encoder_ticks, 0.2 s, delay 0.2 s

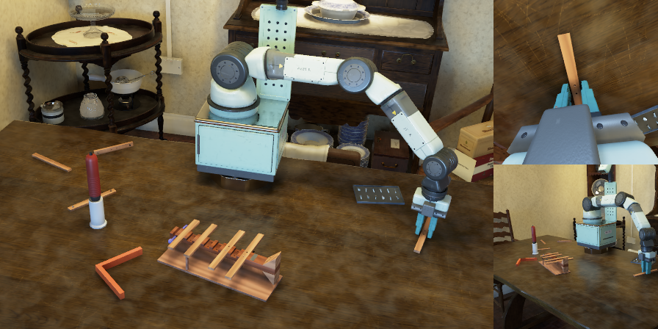R joints -82 79 -21 53 26 52 75, 179 578 20, 0 0 -100, -24 -97 0, 24. Camera 1684 339 1072, -84 -16 -51, -21 98 4
1111,2943,1813,2656,2346,2642,2903,24

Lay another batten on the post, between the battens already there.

1112,2944,1814,2655,2346,2641,2902,0
